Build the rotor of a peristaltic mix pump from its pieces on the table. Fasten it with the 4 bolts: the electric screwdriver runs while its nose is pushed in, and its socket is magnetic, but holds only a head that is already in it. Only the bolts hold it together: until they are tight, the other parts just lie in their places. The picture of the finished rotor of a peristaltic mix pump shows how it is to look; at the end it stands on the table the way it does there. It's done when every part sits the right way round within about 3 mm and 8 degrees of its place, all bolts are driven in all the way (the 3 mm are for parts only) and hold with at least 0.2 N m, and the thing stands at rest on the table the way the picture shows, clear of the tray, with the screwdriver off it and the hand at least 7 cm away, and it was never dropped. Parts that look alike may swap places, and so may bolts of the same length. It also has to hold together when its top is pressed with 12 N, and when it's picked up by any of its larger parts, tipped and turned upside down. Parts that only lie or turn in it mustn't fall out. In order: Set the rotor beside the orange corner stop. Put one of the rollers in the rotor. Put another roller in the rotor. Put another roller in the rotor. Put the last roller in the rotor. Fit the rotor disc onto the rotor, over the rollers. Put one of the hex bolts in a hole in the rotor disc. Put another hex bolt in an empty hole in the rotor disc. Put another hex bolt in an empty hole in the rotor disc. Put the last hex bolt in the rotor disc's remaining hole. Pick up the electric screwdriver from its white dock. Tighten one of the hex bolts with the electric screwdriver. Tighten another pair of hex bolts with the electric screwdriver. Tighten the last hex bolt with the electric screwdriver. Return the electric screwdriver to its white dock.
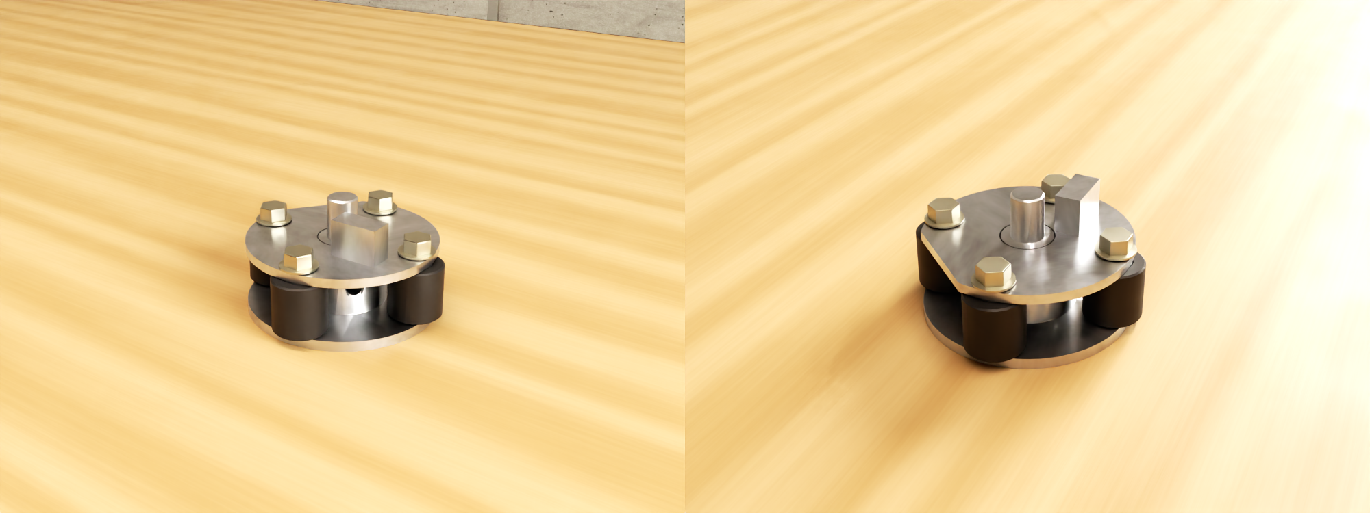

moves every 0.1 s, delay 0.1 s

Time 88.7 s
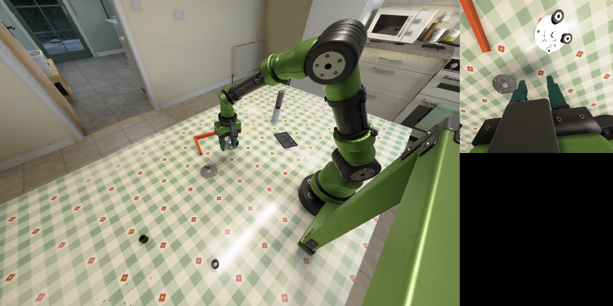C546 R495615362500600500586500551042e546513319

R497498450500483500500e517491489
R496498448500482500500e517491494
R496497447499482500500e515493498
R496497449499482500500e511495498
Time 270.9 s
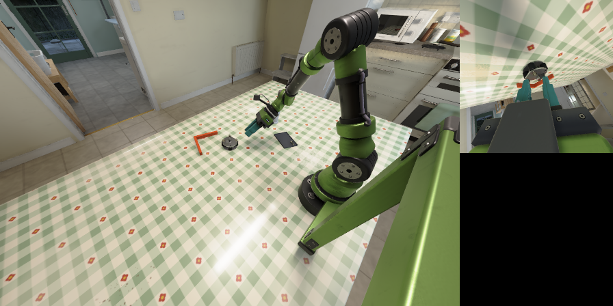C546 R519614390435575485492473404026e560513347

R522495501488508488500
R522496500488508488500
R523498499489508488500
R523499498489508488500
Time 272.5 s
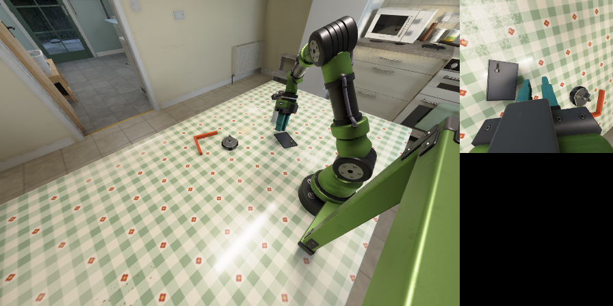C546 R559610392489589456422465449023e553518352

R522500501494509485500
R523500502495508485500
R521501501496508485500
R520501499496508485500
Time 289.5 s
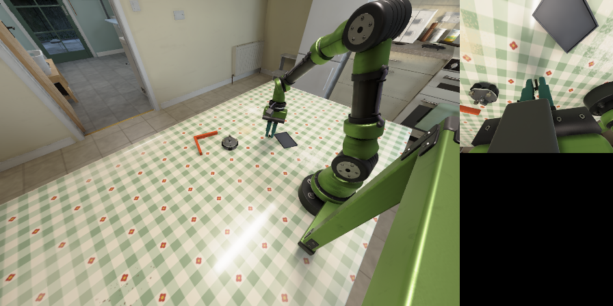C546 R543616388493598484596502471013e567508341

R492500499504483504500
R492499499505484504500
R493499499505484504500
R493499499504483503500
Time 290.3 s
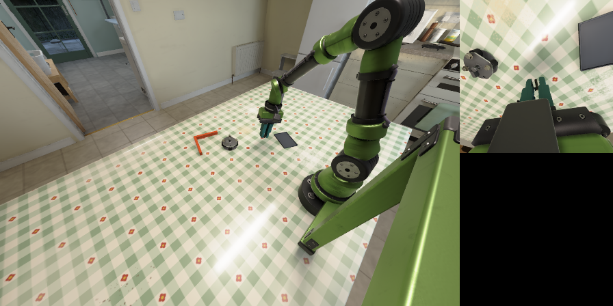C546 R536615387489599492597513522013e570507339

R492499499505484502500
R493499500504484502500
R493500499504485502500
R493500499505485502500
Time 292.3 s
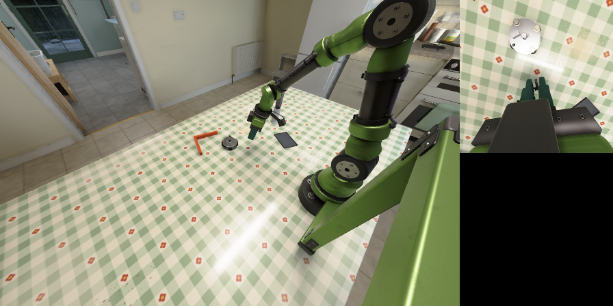C546 R522615384479597510524495597013e571506336

R496501500504491500500
R498500499502495500500
hold
hold
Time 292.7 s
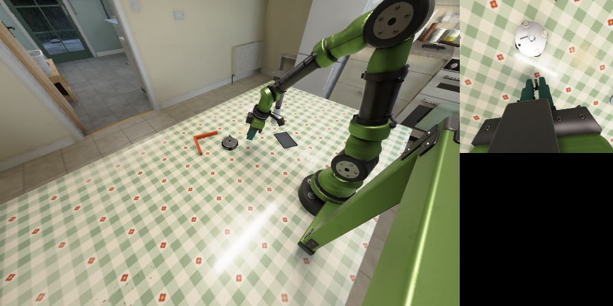C546 R520615384478597512514491599013e571506335

hold
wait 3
R498500500501496500500
R496500500503492499500
R495499500504490499500
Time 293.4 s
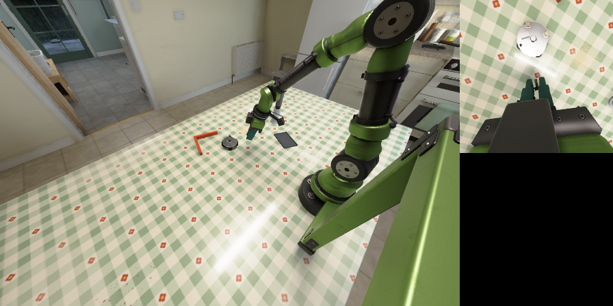C546 R519615384478597513508489599013e571506336

R495499499504490500500
R495500499504491500500
R495500499504491499500
R496500500504490499500
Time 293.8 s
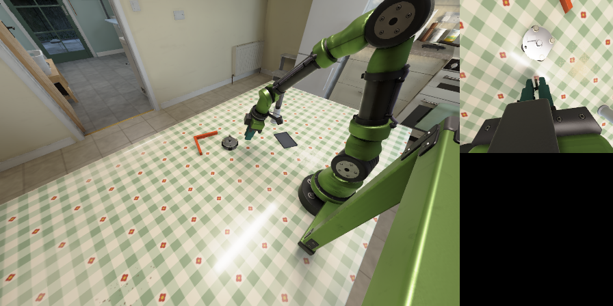C546 R517615384477596515494483598013e571506335

R496500500504490499500
R495500500504491499500
R495500499504491499500
R495500499504491499500
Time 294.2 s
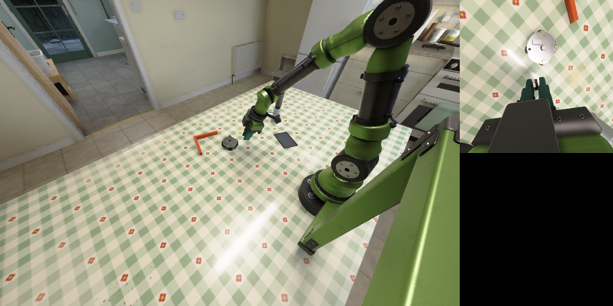C546 R515615383476595518479477595013e570506335

R495500499504491499500
R495500500505491499500
R495500500505491499500
R496500499504491499500
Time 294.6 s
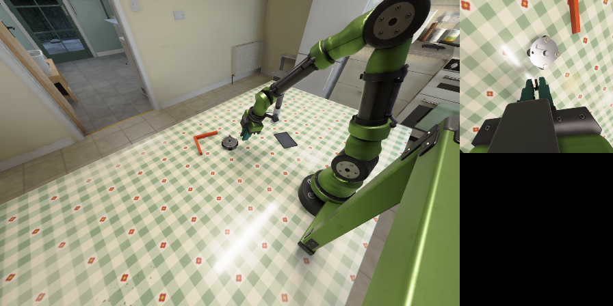C546 R513615383474594521466471590013e570506335

R496500499504490499500
R495500500504490499500
R495501499504491499500
R495501499504491499500
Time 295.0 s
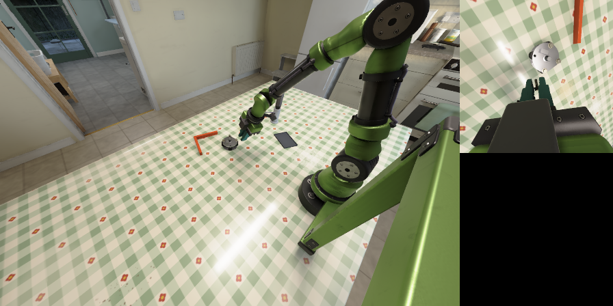C546 R511615383473593523453466582013e570506335

R496501499504491498500
R496500500505491498500
R495500500505491499500
R495500499504491499500
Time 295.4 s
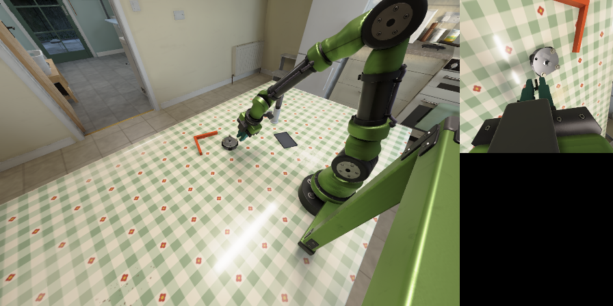C546 R509615383471592525442462572013e569506335

R496500499504491498500
R496500499505491498500
R496501500505491498500
R496501499504491498500
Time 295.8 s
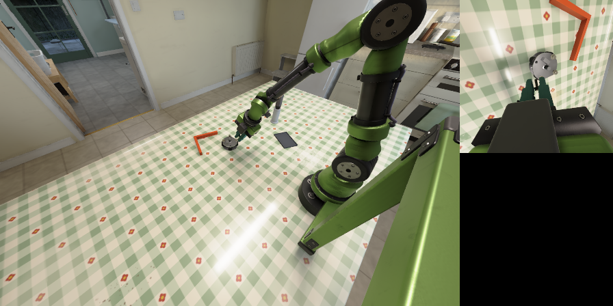C546 R507615382470591528431459560013e568506335

R496500500504491498500
R496500500505492498500
R496500499505492498500
R496500499505491498500
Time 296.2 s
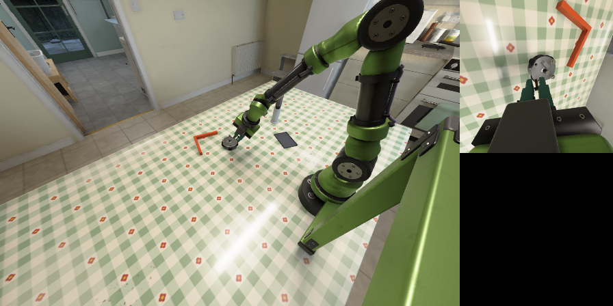C546 R505615382469590530423458548013e567506334

R495500500505491498500
R495500500504491498500
R495499500504491498500
R496500500505491497500
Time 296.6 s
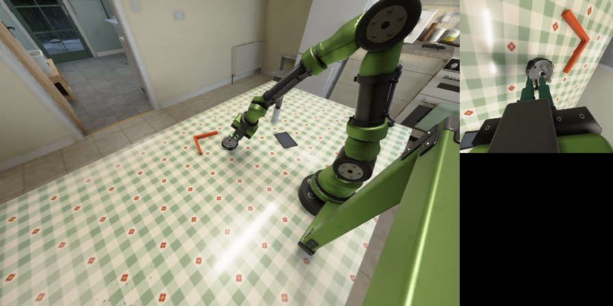C546 R503615382468589532416457534013e566507334

R495500500505492497500
R495500499505492498500
R495501499505491498500
R496501499505491497500
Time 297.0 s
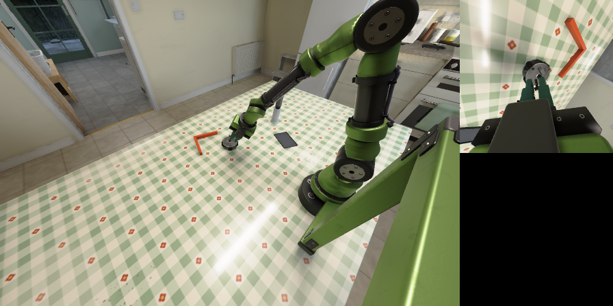C546 R501615381467588534411459519013e564507333

R495501499505492497500
R495501499505492498500
R495502500504493498500
R497507500503495498500
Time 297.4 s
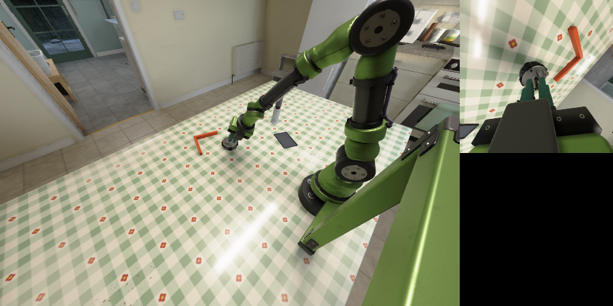C546 R499616381466587536408461506013e561508332

R498513500502496499500
R499514500501498499500
R500510500
R501505500
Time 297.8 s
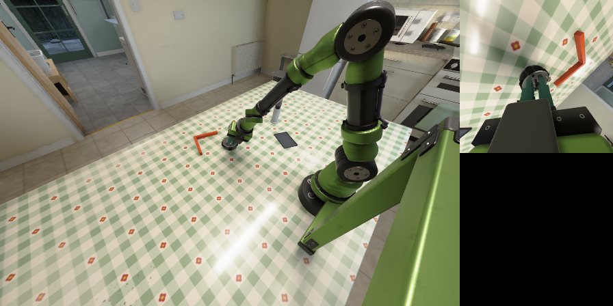C546 R499621381466586537407462502013e555510330

R501502500
hold
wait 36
R499501500
R498503500
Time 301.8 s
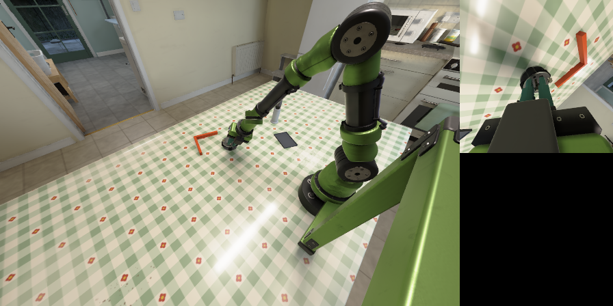C546 R499622381466586537407462502013e554510330

R498504500
R499504499
R500504499
R500503500500499500500
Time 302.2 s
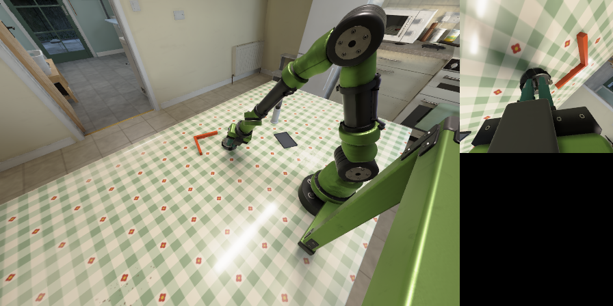C546 R498623381466586537407462502013e552511329

R501502501
R501501502
R501501501
R501500501
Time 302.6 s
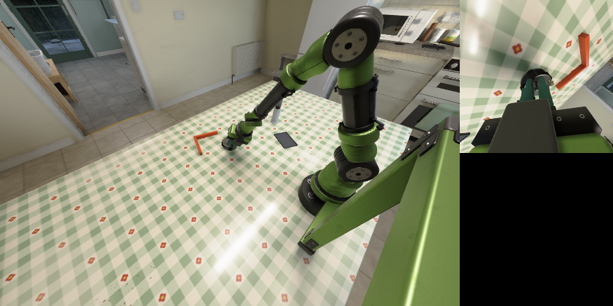C546 R498624382465586537407462501013e551511329

R501500500501500500500
R500500500504500497500
R499501500507500494500
R499502500510500491500
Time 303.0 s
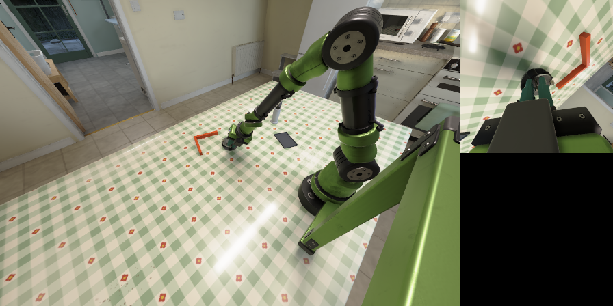C546 R499624382468586540406465499013e548513324

R499501500512500490500
R499501500512500490500
R499501499512499490500
R499502499512499489500e486513481
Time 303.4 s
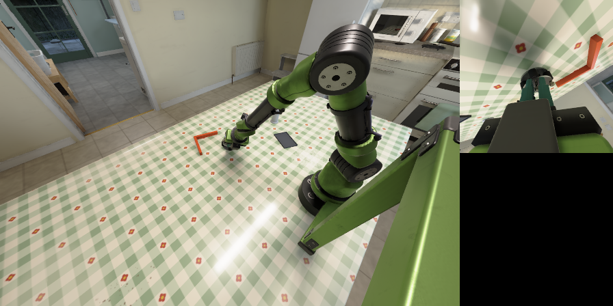C546 R498625381480581555402480494013e539519309

R499502499511500490500e490509492
R499501500507500494500
hold
R499500499
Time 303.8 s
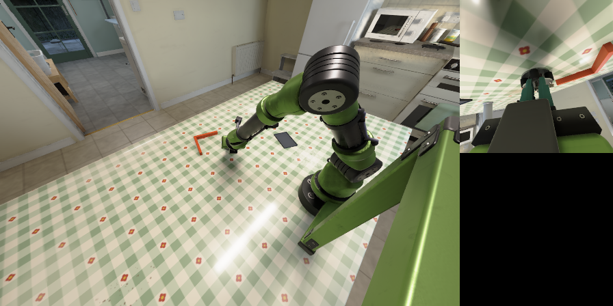C546 R498625381489575565401492492013e536522306

hold
hold
hold
hold
